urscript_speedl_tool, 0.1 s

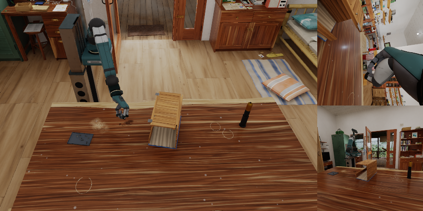R -213 1050 985, -20 79 -58, 78 -23 -58, 0, tips 18 39 107, 19 52 108, 6 44 72. Base. Camera 1282, 1 69 73, 100 -1 0

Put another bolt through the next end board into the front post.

speedl(in_tool([0.130, 0.142, -0.068, -0.38, -0.29, -0.49]), a=5)
rq_move(255)
set_thumb([0.000, 0.000, 0.000])
set_index([0.000, 0.000, 0.000])
set_middle([0.000, 0.000, 0.000])
set_base([0.000, 0.000, 0.00])
